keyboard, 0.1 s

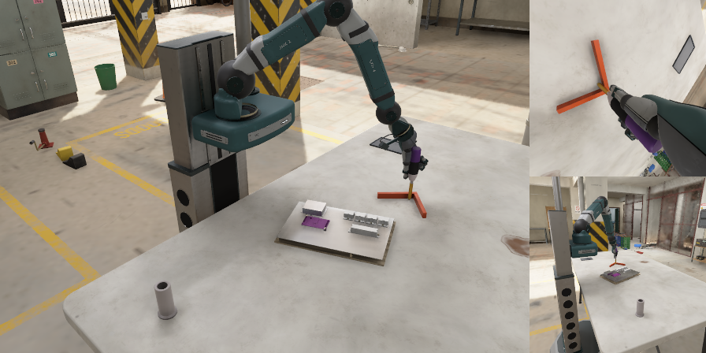R 500 685 1265, 65 51 -56, 15 64 75, 0, tips 72 92 79, 22 54 86, 5 44 73. Base. Camera 815, -2 48 88, 100 4 0

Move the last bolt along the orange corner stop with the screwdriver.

> a1 s1
